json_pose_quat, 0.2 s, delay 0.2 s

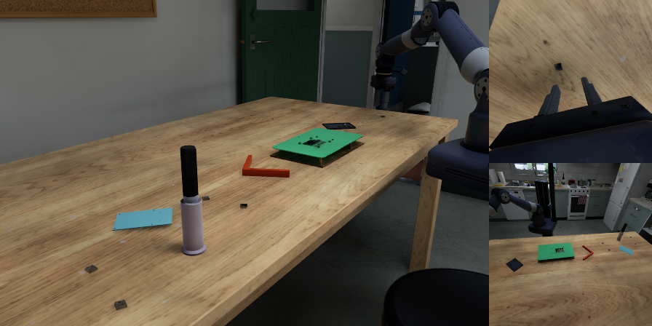R 641 -227 62, 0 0 -100, -96 27 0, 44. Base. Camera -510 1257 417, 78 -53 -33, -56 -83 -1
{"arm": {"position": [0.641, -0.227, 0.062], "rotation": [0.000, 0.606, -0.796, 0.000], "gripper": 0.044}, "base": [0.000, 0.000, 0.000]}

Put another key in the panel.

{"arm": {"position": [0.653, -0.262, 0.036], "rotation": [0.000, 0.587, -0.809, 0.000]}}
